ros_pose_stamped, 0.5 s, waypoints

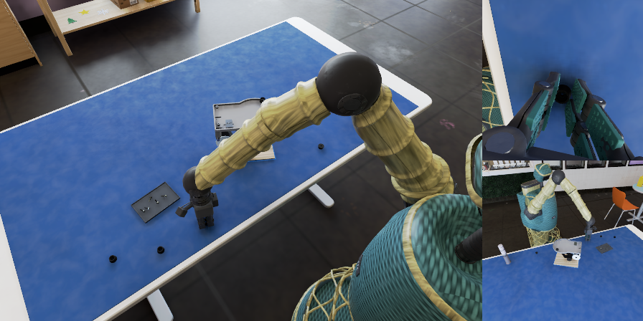R 694 5 19, 0 1 -100, 64 -77 -1, 20. Base. Camera 395 410 981, 23 -57 -79, -92 -38 0
pose: {position: {x: 0.6937, y: 0.0053, z: 0.0192}, orientation: {x: -0.941, y: -0.339, z: -0.001, w: 0.006}}
gripper: {position: 0.0196}
base: {forward: 0.0000, left: 0.0000, turn_left: 0.000}

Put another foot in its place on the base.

pose: {position: {x: 0.6932, y: 0.0044, z: 0.0455}, orientation: {x: -0.941, y: -0.339, z: -0.001, w: 0.005}}
gripper: {position: 0.0113}
